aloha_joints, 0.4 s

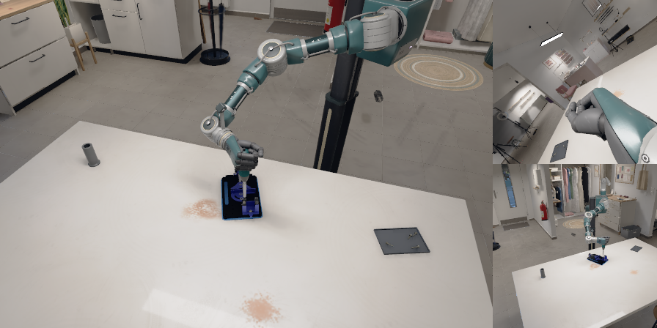R joints 107 136 -133 49 12 82 144, 60 -669 265, 82 56 -10, 57 -82 3, 0, tips 35 65 102, 20 39 66, 6 35 69, -9 29 67, -21 28 66. Torso joints 774. Base. Camera 549 -1209 886, -55 51 -66, 68 73 0
[1.866, 2.373, -2.317, 0.856, 0.215, 1.426, 2.519, 0.00, 0.035, 0.065, 0.102, 0.020, 0.039, 0.066, 0.006, 0.035, 0.069, -0.009, 0.029, 0.067, -0.021, 0.028, 0.066, 0.774, 0.000, 0.000, 0.000]

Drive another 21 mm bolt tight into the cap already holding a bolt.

[1.882, 2.366, -2.331, 0.832, 0.208, 1.434, 2.512, 0.00, 0.034, 0.066, 0.102, 0.020, 0.044, 0.057, 0.005, 0.043, 0.056, -0.011, 0.043, 0.053, -0.021, 0.039, 0.044, 0.774, 0.000, 0.000, 0.000]
